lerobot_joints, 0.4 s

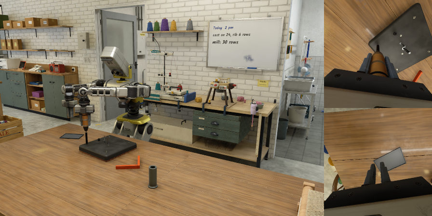R joints 76 61 -69 121 -92 100 -131, 372 -241 141, 0 0 -100, -17 98 0, 14. L joints 99 22 -93 68 98 -93 80, 544 122 183, 0 0 -100, -55 83 0, 35. Torso joints 338. Base. Camera 1606 1366 666, -82 -52 -24, -54 84 0
{"right_j1.pos": 75.6, "right_j2.pos": 60.7, "right_j3.pos": -69.3, "right_j4.pos": 121.1, "right_j5.pos": -91.7, "right_j6.pos": 100.5, "right_j7.pos": -131.1, "right_grip.pos": 13, "left_j1.pos": 98.8, "left_j2.pos": 22.2, "left_j3.pos": -93.1, "left_j4.pos": 68.4, "left_j5.pos": 97.5, "left_j6.pos": -93.0, "left_j7.pos": 79.8, "left_grip.pos": 32, "t1.pos": 337.7, "forward.pos": 0.0, "left.pos": 0.0, "turn_left.pos": 0.0}

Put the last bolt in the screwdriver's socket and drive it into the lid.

{"right_j1.pos": 75.6, "right_j2.pos": 60.8, "right_j3.pos": -69.3, "right_j4.pos": 121.2, "right_j5.pos": -91.7, "right_j6.pos": 100.4, "right_j7.pos": -131.1, "right_grip.pos": 13, "left_j1.pos": 98.9, "left_j2.pos": 21.8, "left_j3.pos": -93.0, "left_j4.pos": 67.6, "left_j5.pos": 97.5, "left_j6.pos": -93.1, "left_j7.pos": 79.5, "left_grip.pos": 23, "t1.pos": 337.9, "forward.pos": 0.0, "left.pos": 0.0, "turn_left.pos": 0.0}
